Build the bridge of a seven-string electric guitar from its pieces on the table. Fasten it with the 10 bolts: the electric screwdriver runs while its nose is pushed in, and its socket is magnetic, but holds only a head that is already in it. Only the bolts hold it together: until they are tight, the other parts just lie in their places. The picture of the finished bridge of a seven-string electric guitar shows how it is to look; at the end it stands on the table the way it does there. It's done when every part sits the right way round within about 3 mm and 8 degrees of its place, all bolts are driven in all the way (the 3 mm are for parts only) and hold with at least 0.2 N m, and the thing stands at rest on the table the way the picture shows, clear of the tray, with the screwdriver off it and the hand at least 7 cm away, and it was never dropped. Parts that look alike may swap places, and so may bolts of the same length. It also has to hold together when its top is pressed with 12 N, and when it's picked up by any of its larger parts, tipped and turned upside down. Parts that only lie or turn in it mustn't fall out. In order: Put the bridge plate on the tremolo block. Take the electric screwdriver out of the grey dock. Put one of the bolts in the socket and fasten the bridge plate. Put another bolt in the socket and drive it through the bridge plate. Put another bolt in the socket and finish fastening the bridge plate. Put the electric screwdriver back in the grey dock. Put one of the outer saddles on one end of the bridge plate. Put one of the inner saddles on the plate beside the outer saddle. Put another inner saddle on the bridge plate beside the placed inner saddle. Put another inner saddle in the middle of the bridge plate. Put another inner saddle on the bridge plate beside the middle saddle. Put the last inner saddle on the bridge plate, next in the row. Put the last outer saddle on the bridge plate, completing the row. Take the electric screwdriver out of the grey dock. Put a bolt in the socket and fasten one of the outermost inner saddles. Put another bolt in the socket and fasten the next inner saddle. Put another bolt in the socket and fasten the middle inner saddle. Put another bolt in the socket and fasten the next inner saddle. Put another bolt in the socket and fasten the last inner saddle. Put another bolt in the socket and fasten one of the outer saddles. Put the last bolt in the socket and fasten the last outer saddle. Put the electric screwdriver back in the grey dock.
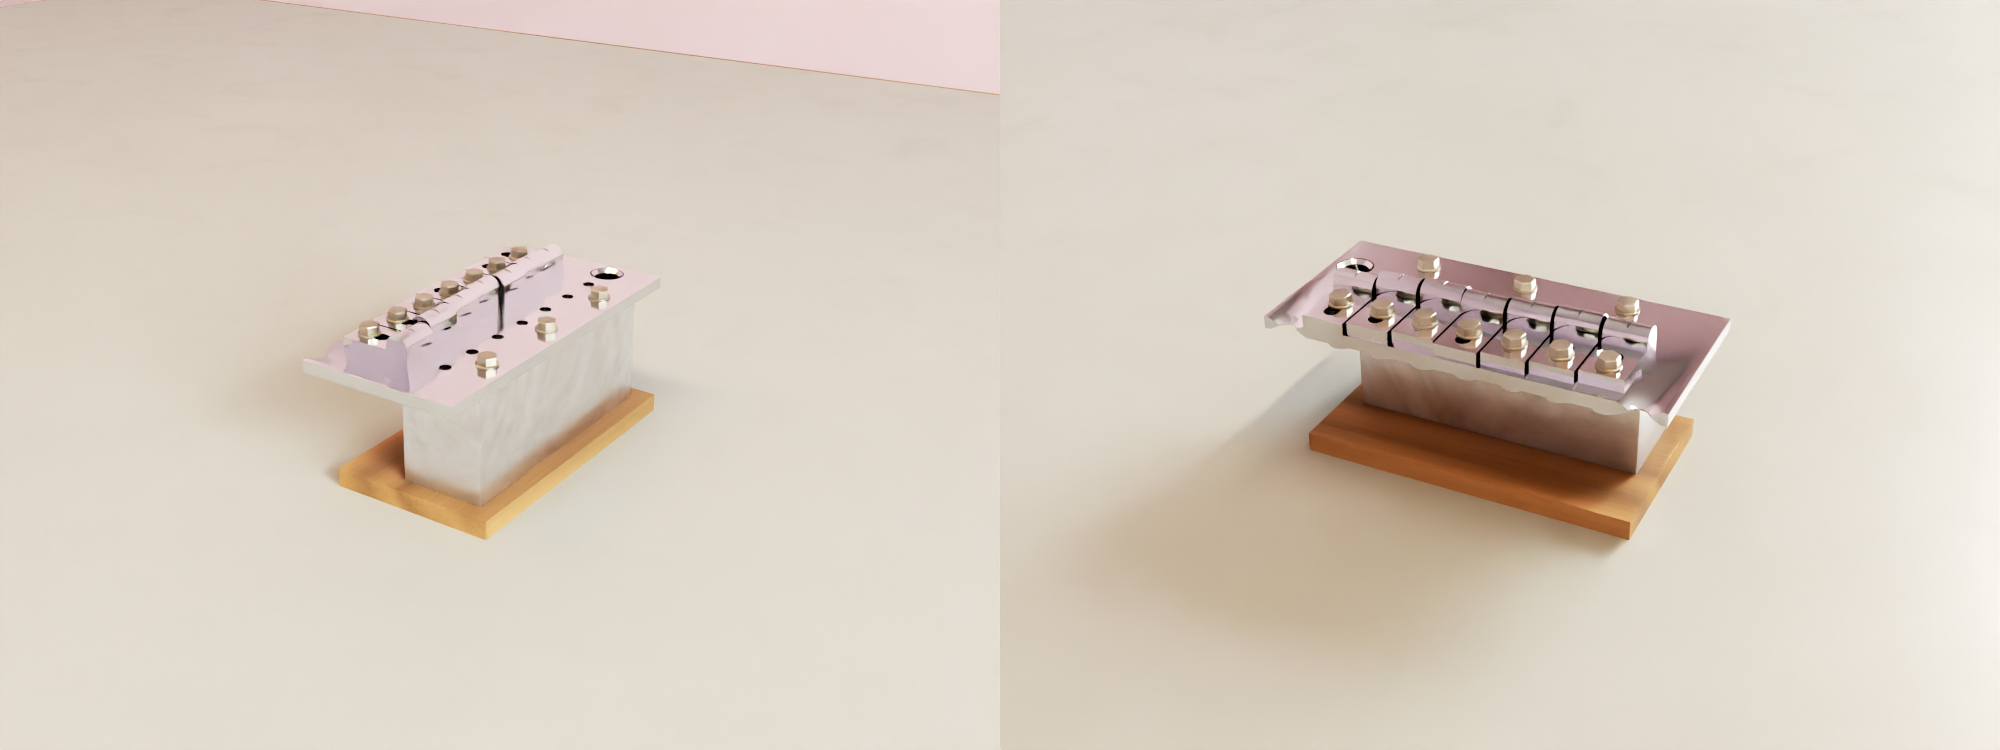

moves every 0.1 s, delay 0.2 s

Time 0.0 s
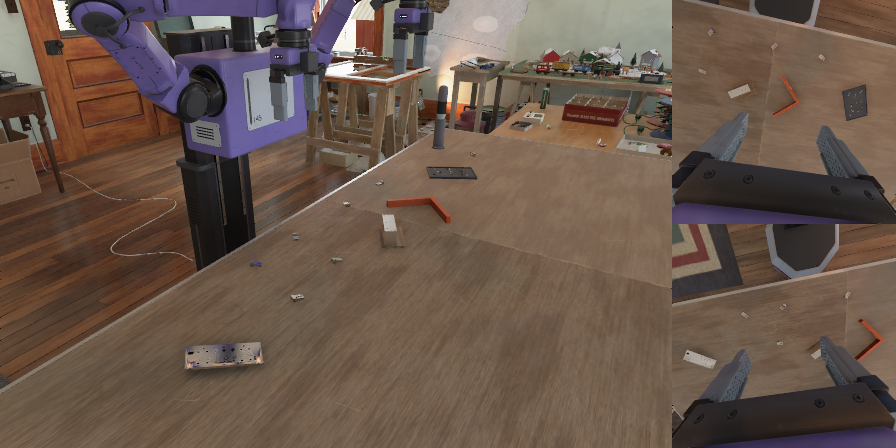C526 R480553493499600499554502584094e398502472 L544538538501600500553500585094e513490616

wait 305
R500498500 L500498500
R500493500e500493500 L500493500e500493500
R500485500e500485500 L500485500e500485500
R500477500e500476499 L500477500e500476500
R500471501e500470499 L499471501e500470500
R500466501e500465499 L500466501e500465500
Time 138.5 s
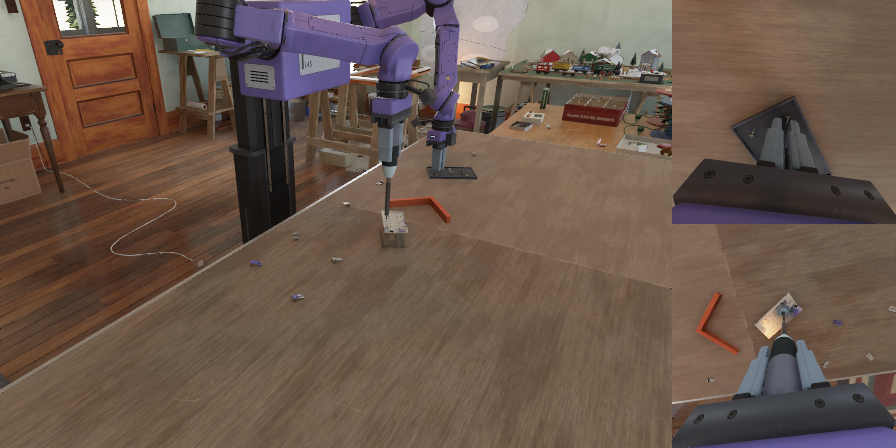C526 R529577494502600500446501416034e447509485 L583626609500600500564500577010e580503655

L500503500
L500503500
L500500500
hold
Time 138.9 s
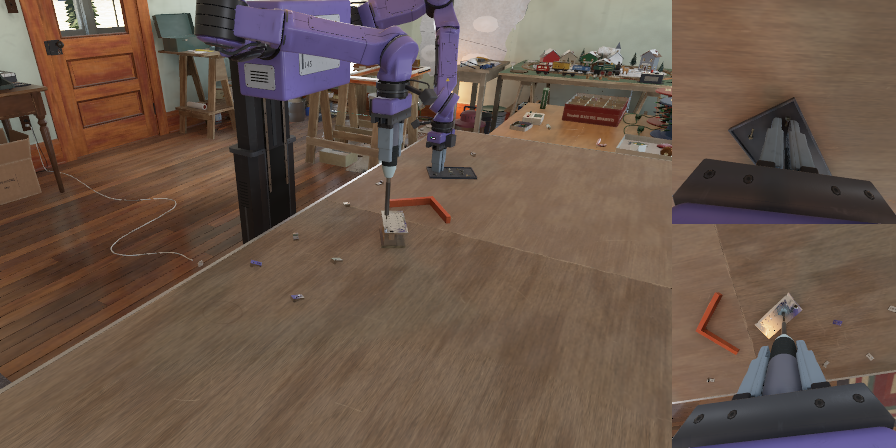C526 R529577494502600500446501416034e447509485 L583627610500600500564500577010e580503655

hold
hold
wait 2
L500500500500500500490
hold
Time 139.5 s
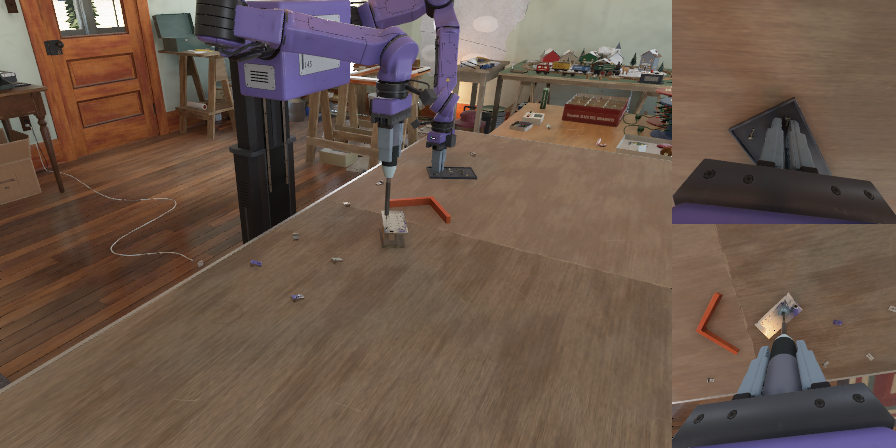C526 R529577494502600500446501416034e447509485 L583627610501600500564500577010e580503655

hold
hold
hold
hold
hold
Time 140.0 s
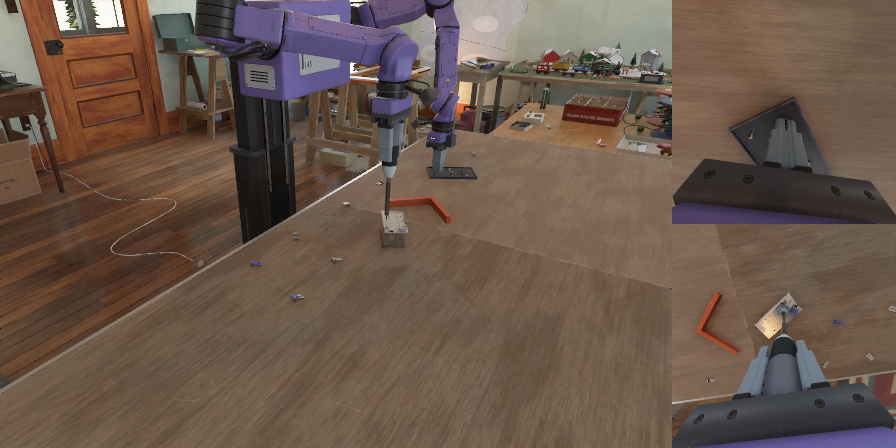C526 R529577494502600500446501416034e447509485 L583627609500600500564500577002e580503655

hold
hold
hold
hold
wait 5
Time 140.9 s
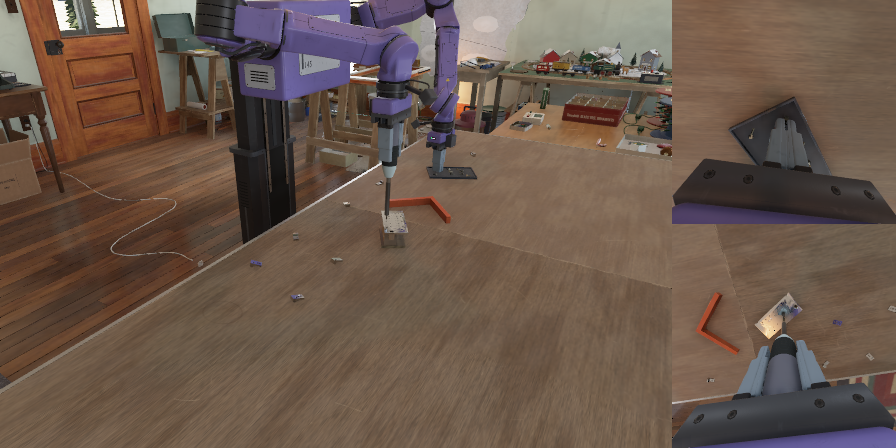C526 R529577494502600500446501416034e447509485 L583627609500600500564500577002e580503655

hold
hold
hold
hold
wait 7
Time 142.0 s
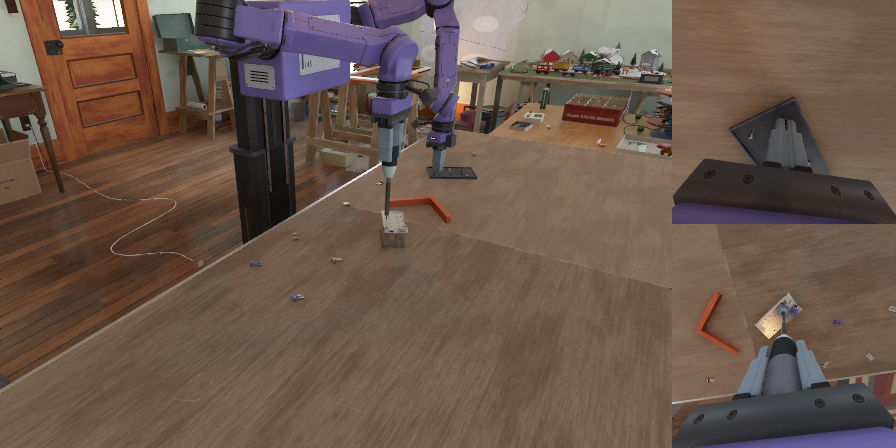C526 R529577494502600500446501416034e447509485 L583627609500600500564500577002e580503655

hold
R500500502
R500502502
R500503502
R500502501
R500501501
R500501501
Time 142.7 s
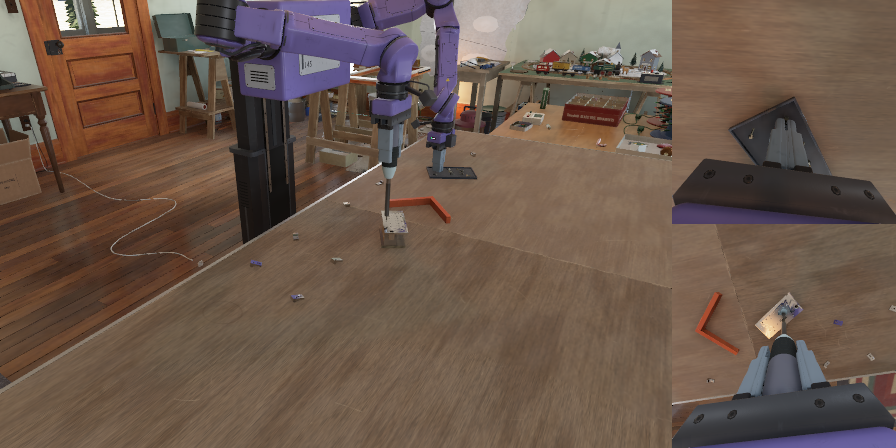C526 R529578495502600500446501416034e447510485 L583627609500600500564500577002e580503655

hold
R499500501
R499501500
hold
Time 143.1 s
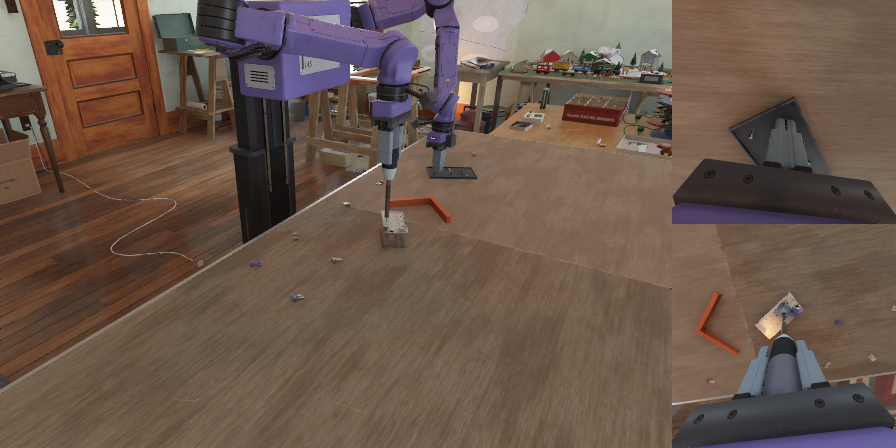C526 R529579495502600500446501416034e447510485 L583627609500600500564500577002e580503655

R500499500
hold
hold
hold
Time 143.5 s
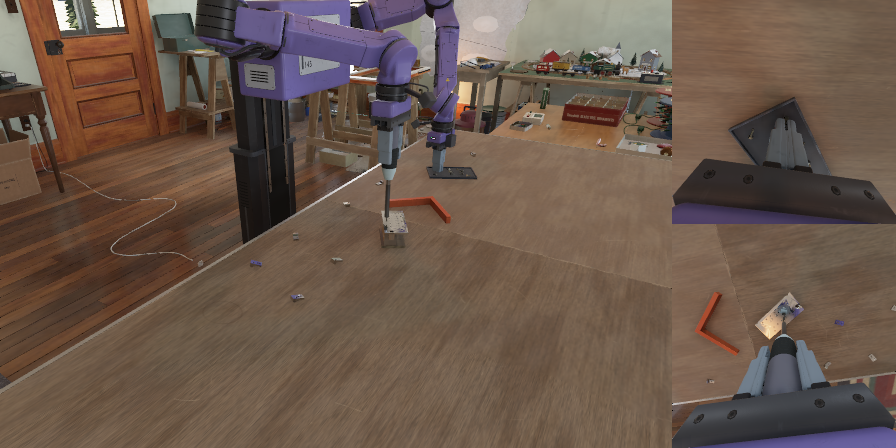C526 R529579495502600500446501416034e447510485 L583627610500600500564500577002e580503655

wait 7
R499498500
R499497500
hold
R500498501
R500499501
R499500501
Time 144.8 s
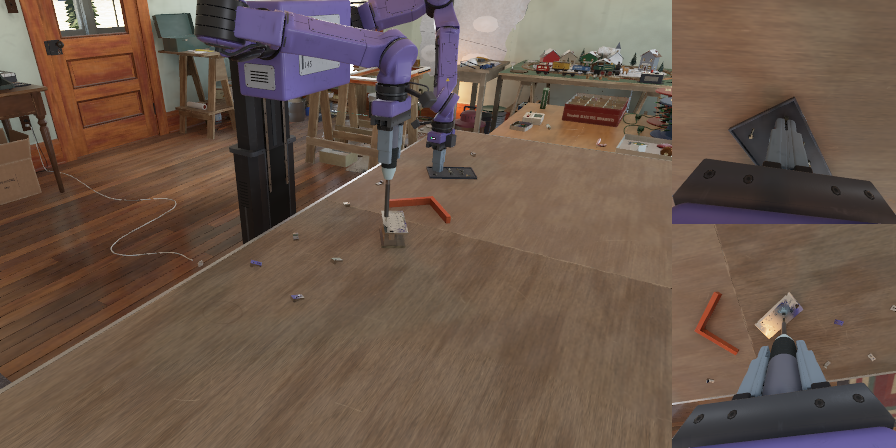C526 R529579495502600500446501416034e447510485 L583627609500600500564500577002e580503655

hold
R500500500
hold
R501499500
R501499501
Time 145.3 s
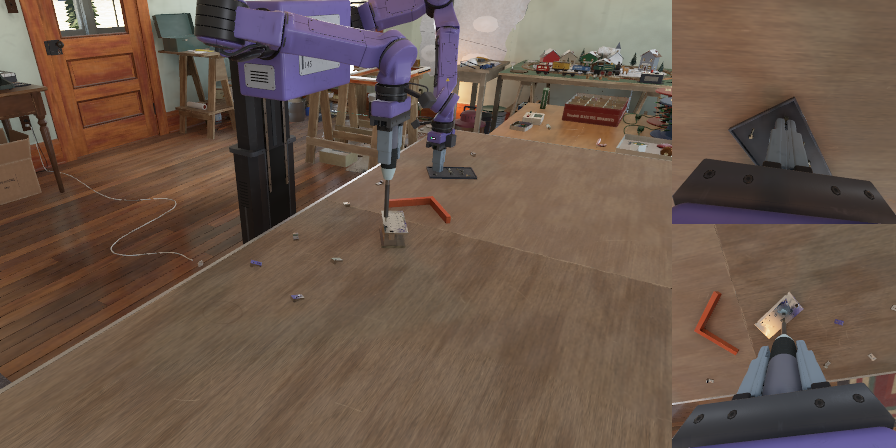C526 R529579495502600500446501416034e447510485 L583627609500600500564500577002e580503655

R500499502
hold
R499499501
R499499500
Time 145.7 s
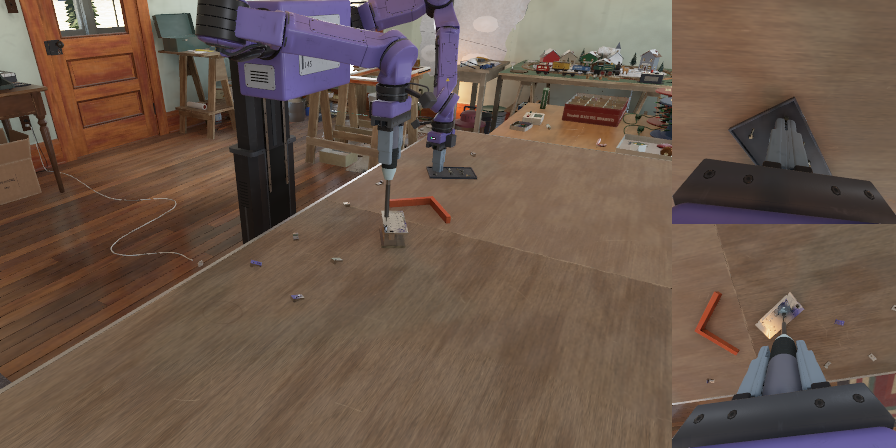C526 R529579495502600500446501416034e447510485 L583627609500600500564500577002e580503655

R499499499
hold
R500499500
hold
hold
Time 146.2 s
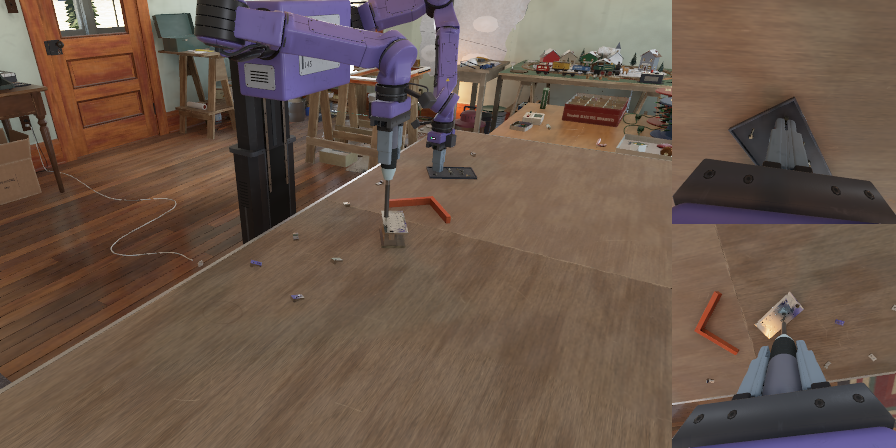C526 R529579495502600500446501416034e447510485 L583627609500600500564500577002e580503655

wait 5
R500499500
R500500500
hold
R500500501
R500501501
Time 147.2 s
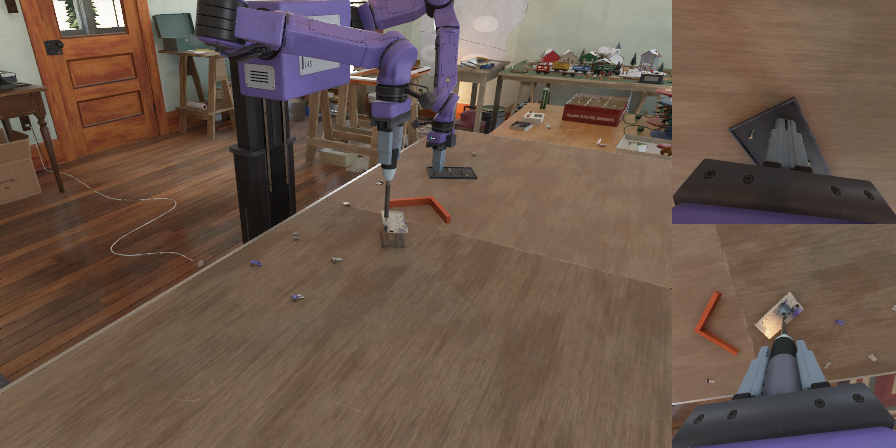C526 R529579495502600500446501416034e447510485 L583627609500600500564500577002e580503655

hold
R499501500
R500501500
R500501501
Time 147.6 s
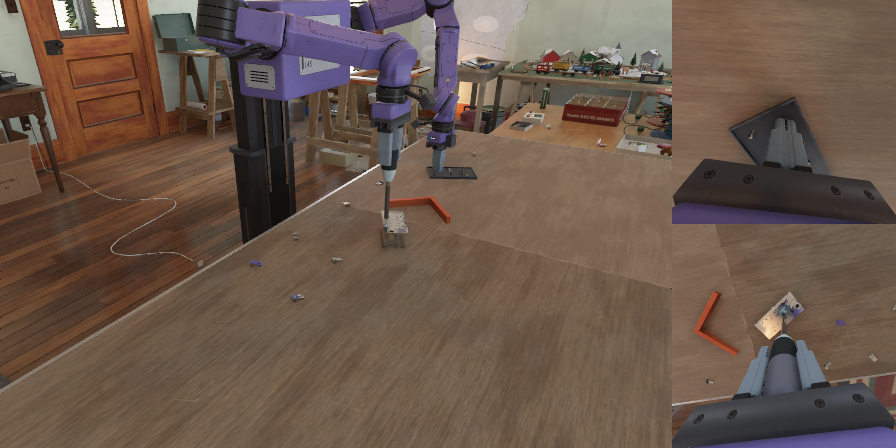C526 R529580495502600500446501416034e447510485 L583627609500600500564500577002e580503655

R500500501
hold
hold
hold
